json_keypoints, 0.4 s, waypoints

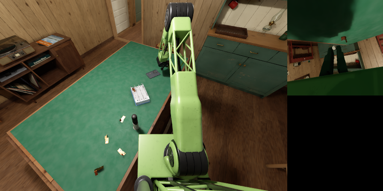R 969 -148 57, 41 -68 -60, 86 51 1, 10. Base. Head 0 54. Camera 13 195 806, 59 0 -81, 0 -100 0
{"arm": {"points": [919.4, -65.7, 129.5, 955.4, -155.5, 56.9, 981.6, -140.0, 57.1]}, "base": [0.0, 0.0, 0.000], "head": [-0.001, 0.944]}

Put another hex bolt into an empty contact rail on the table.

{"arm": {"points": [964.4, -90.3, 146.3, 965.6, -166.2, 52.8, 985.6, -164.3, 53.7]}}
